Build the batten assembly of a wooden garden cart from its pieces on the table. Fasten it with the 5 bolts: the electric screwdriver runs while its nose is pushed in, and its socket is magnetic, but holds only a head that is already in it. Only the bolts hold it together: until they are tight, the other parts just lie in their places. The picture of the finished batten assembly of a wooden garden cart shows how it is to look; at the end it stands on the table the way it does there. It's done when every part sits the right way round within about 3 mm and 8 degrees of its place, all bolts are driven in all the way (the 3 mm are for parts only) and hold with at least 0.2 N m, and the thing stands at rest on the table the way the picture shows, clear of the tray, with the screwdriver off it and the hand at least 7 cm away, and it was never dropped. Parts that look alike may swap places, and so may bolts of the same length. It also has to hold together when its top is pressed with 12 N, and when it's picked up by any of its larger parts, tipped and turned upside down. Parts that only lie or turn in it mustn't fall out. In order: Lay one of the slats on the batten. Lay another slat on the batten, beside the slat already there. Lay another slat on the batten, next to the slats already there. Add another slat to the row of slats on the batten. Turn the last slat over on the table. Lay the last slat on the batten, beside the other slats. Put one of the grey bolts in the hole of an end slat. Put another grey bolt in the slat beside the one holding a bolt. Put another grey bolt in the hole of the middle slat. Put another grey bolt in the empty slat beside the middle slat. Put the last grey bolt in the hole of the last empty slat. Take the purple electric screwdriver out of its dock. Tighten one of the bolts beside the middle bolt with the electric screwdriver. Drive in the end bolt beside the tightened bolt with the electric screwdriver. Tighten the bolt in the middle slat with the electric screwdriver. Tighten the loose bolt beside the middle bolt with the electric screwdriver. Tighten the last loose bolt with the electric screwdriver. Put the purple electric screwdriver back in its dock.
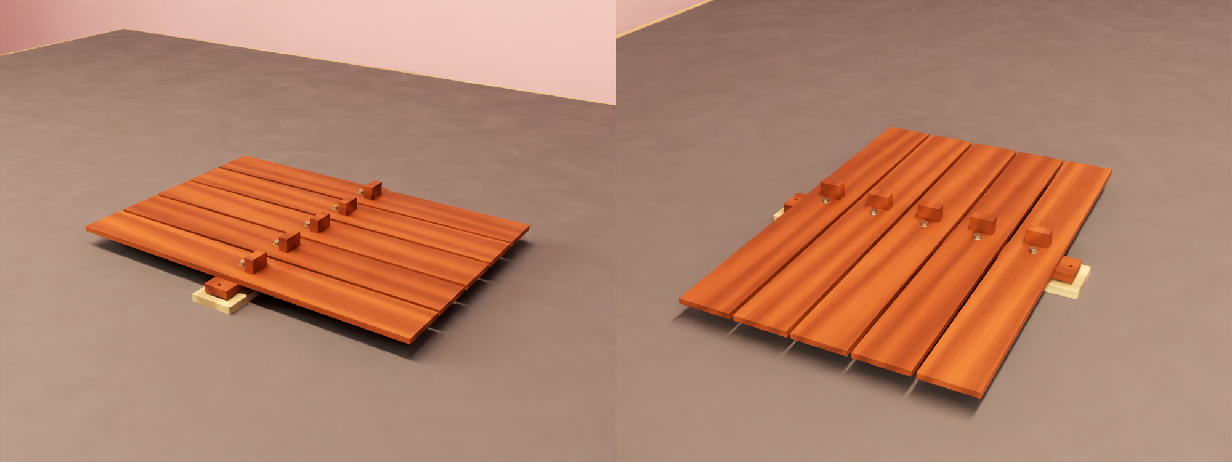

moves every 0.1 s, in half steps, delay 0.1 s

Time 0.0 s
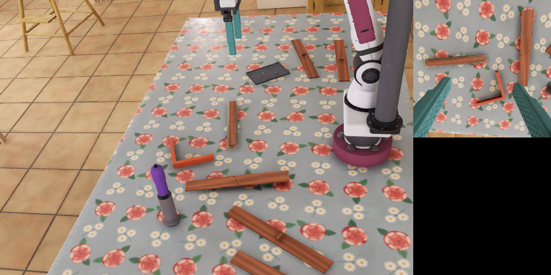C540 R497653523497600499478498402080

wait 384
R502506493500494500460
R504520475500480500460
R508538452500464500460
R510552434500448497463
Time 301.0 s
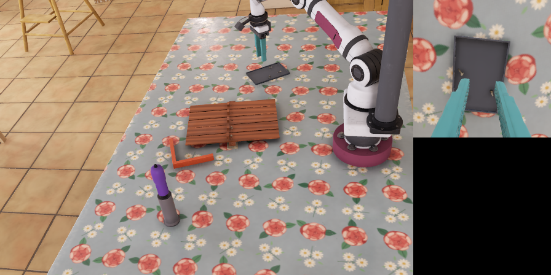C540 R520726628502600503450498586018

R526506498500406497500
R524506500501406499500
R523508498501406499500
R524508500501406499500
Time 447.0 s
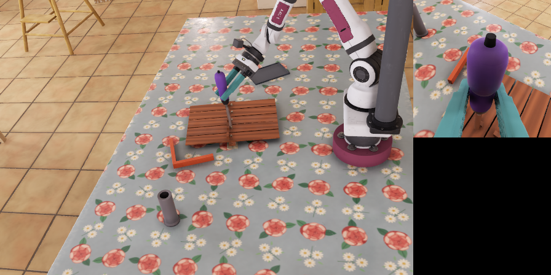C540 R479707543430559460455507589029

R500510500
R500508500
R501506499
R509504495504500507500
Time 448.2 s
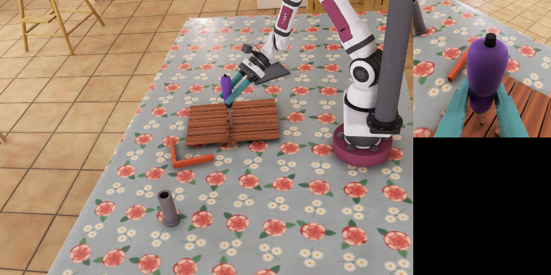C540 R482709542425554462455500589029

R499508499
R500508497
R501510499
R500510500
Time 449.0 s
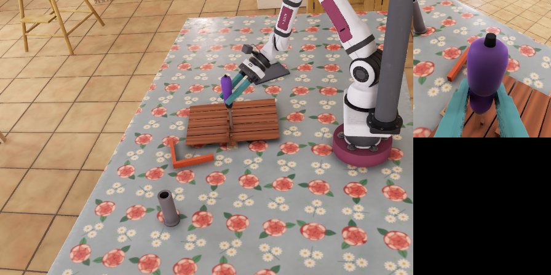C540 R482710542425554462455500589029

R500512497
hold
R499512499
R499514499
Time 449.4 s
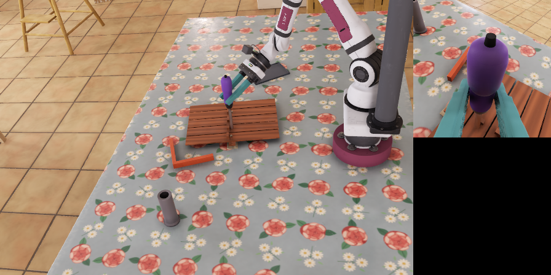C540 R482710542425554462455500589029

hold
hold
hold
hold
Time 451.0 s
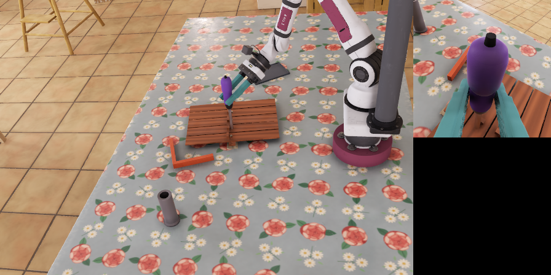C540 R482710542425554462455500589029

hold
hold
hold
hold
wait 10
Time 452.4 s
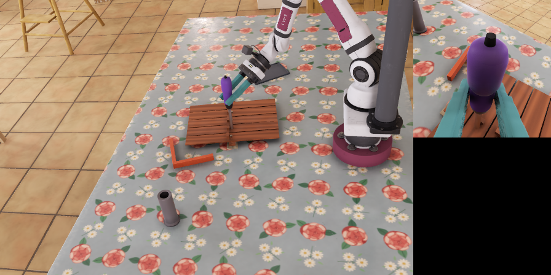C540 R482710542425554462455500589029

hold
hold
hold
hold
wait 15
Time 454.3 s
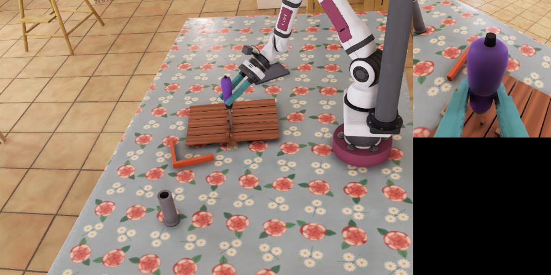C540 R482710542425554462455500589029

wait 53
R500506500499500499500
R501498507494500500500
R501494518482500501500
R501498537469502502500
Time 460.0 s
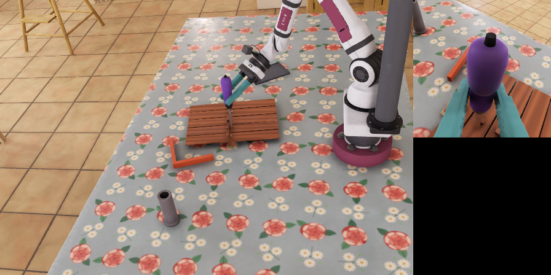C540 R482709543424552460455503589029

R501504548457504501500
R502510552453502502500
R501512548459500502500
R501512537470502500500
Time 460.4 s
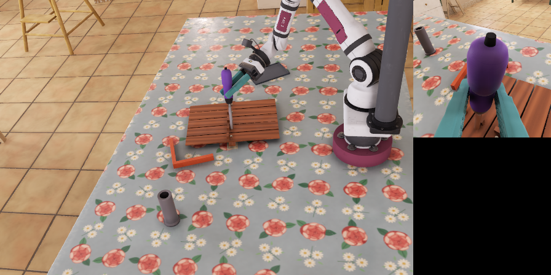C540 R483711552424536446454530584029

R498504524483502499500
R500486511
R499474496508502500500
R497474473520502501500
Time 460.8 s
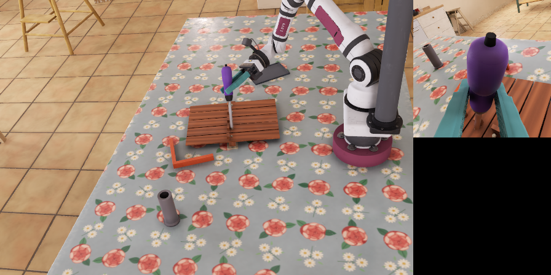C540 R483710556424531443455539580029

R494480452530500500500
R493484433537500499500
R492486426540500499500
R493490430537498499500
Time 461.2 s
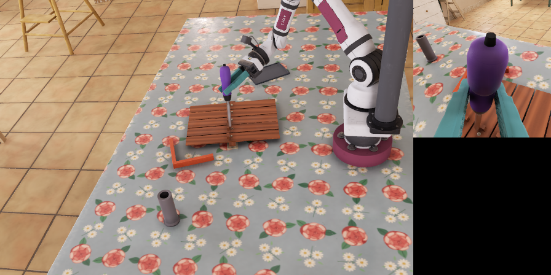C540 R481706546423543453457519588029

R495494442533496497500
R498496456526496498500
R500498470516498499500
hold
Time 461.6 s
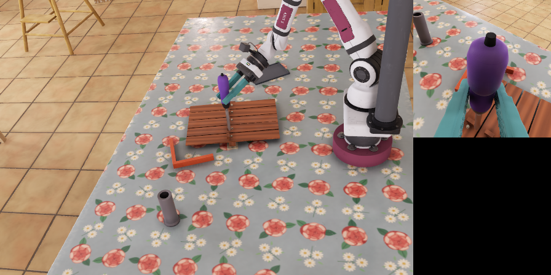C540 R480705535425554462455501590029

hold
R500498500
hold
hold
hold
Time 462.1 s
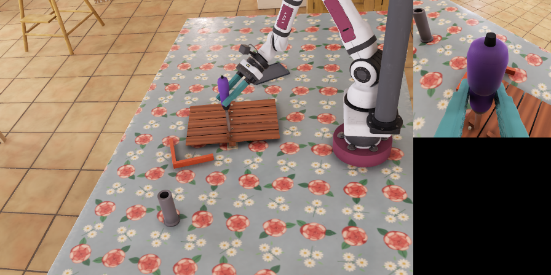C540 R480705534425554462455500589029

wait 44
R496500493502500496500
R493500487505500493500
R492502483506500489500
R495502483505500490500
R495502486505500490500
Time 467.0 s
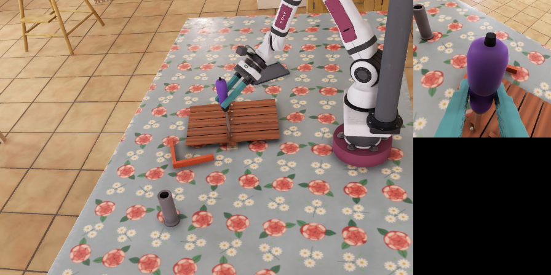C540 R479705531428560464455500589029

R498502489505500493500
R499506493
R500510497
R500512500499498499500
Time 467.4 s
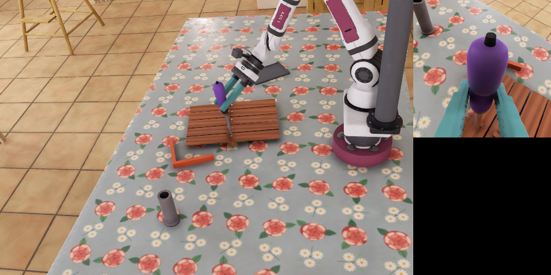C540 R478706529430563466455499589029

R501510501
R503510500500500500500
R503510500
hold
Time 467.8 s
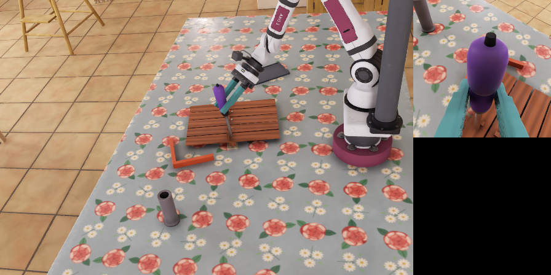C540 R478708529430563465455500589029

R504506502500500500500
R514506506495500510500
R522502509491500519500
R518504508492500515500
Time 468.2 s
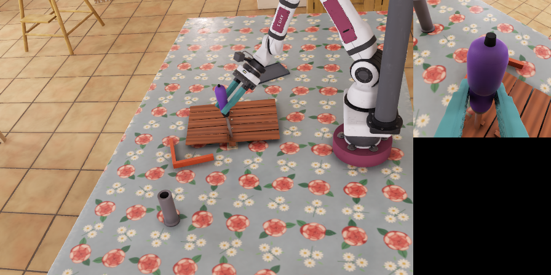C540 R480709530427558464455500589029

R507506505
R501508501
R500508500
R500508500
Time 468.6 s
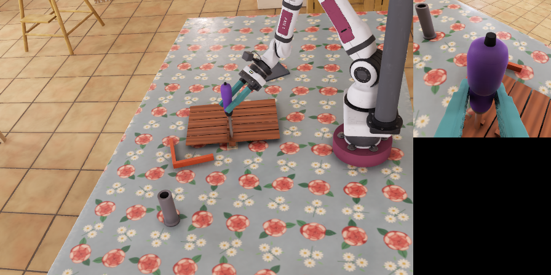C540 R482709531424553462455500589029

R500508500
R500510500
hold
R500512500
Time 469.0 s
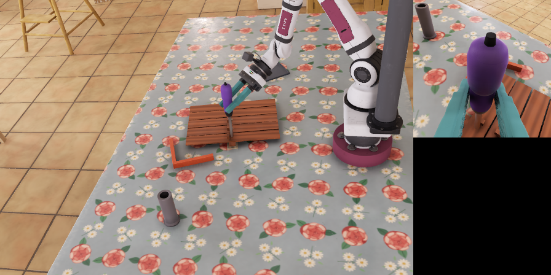C540 R482709531425553462455500589029

hold
R500514500
hold
R500514500
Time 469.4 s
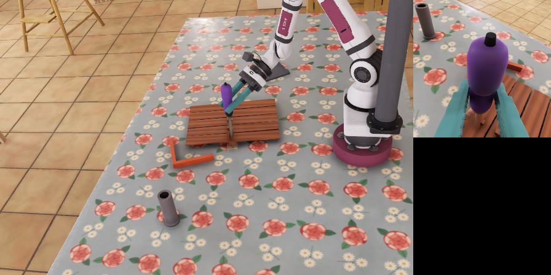C540 R482710531424553462455500589029

R500516500
hold
hold
R500516500
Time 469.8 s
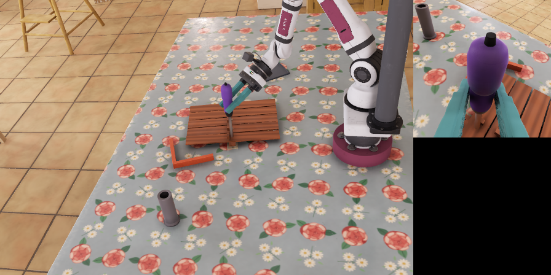C540 R482710531424553462455500589029

hold
R500518500
hold
hold
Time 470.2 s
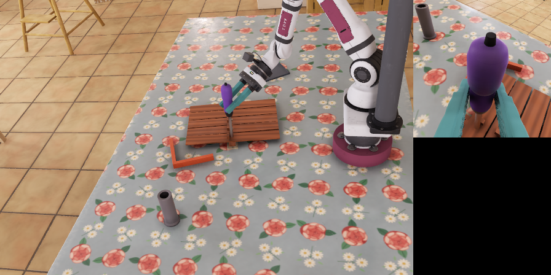C540 R482710531424553462455500589029

R499518499
hold
hold
hold
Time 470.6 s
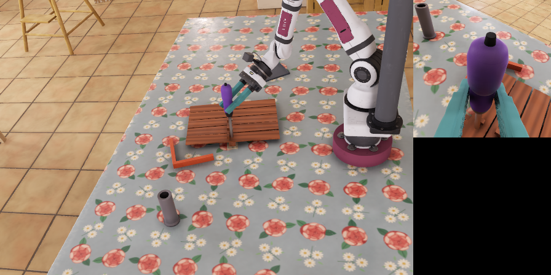C540 R482710531424553462455500589029

hold
hold
hold
hold
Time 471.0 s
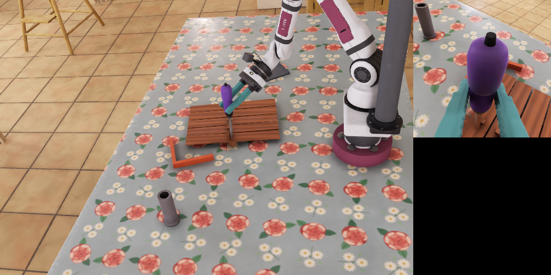C540 R482710531424553462455500589029

hold
hold
R500514500
hold
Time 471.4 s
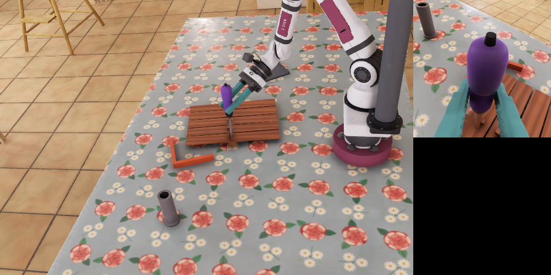C540 R482710531424553462455500589029

hold
hold
hold
hold
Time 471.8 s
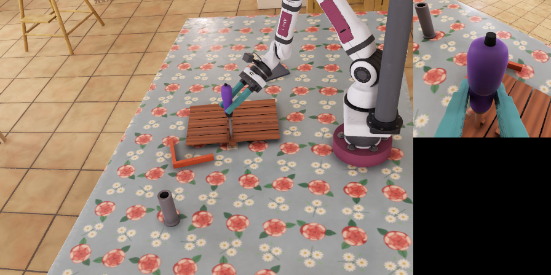C540 R482710531424553462455500589029

hold
hold
hold
hold
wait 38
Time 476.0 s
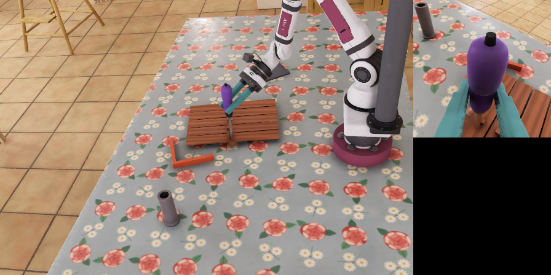C540 R482710531424553462455500589029

hold
hold
hold
hold
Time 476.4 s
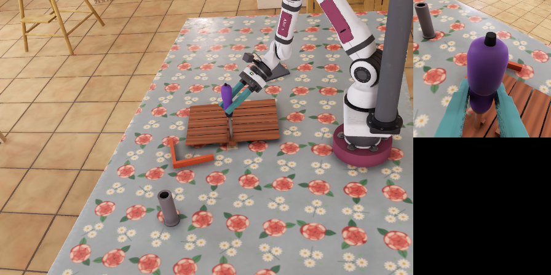C540 R482710531424553462455500589029

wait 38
R500510500501500499500
R500502500
R501496507494500500500
R501496521482500501500
R503502536470502500500
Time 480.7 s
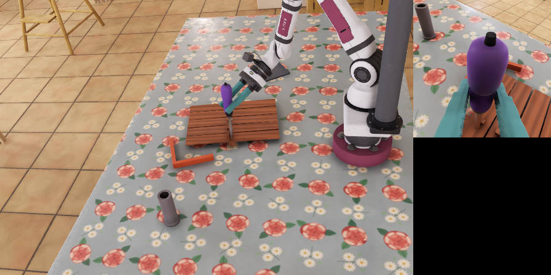C540 R482709532424551460455503589029

R502506544463504501500
R502510547462502500500
R501512543465500500500
R501512537472500499500
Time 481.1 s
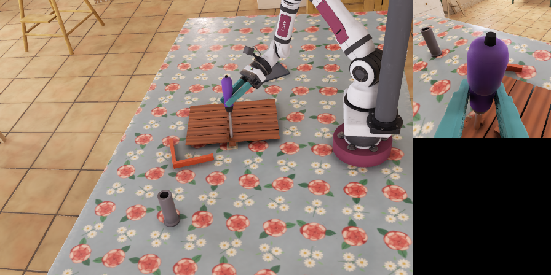C540 R482710540424537447454527585029

R500512527480500499500
R501506518489500500500
R501490513
R501478510507502499500
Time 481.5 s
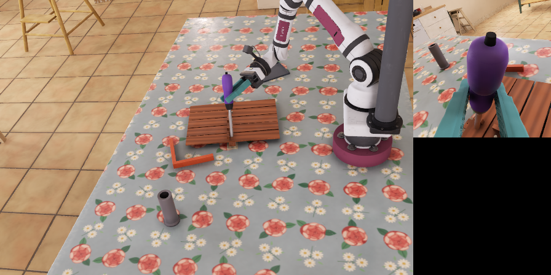C540 R482712545424529442454539580029

R501474510516502499500
R501478510527502500500
R501482510538502500500
R498484510543500499500
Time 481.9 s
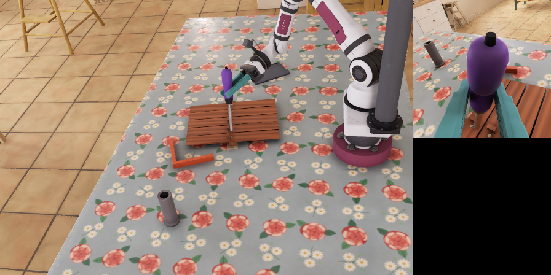C540 R483707547423538448456528585029

R500488508540498499500
R500492508534498499500
R500496506524498500500
R500498503516498499500
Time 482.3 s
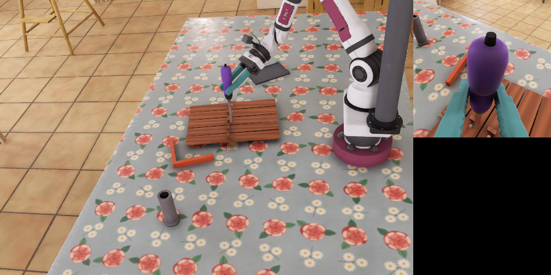C540 R483705549424551460455504589029

R500498500508500500500
R500498500
hold
hold
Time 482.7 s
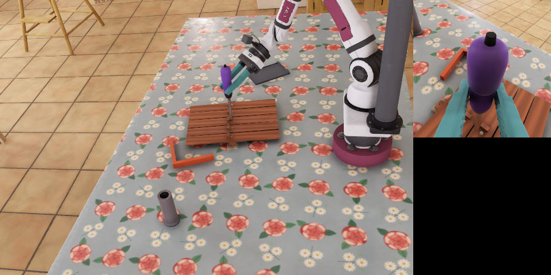C540 R483705549424553462455499589029

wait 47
R497500503503500497500
R494502505507500493500
R493504507510500493500
R493504504509500495500
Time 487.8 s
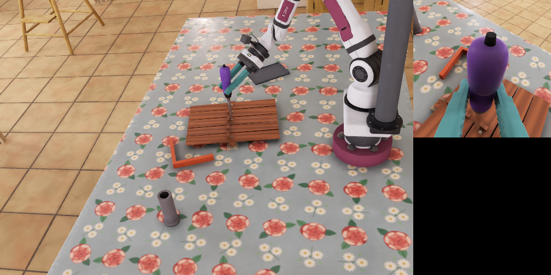C540 R482705550426557464455498589029

R497506503
R501508501
R501510501
R500510500
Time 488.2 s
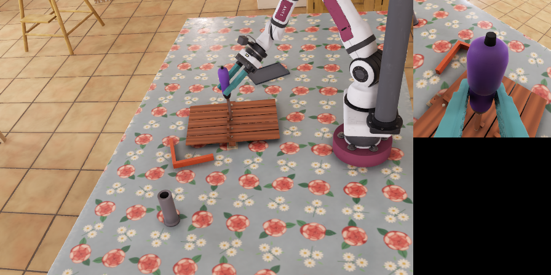C540 R481707550427559465455496589029

R500510500
R501510501
hold
R501506501
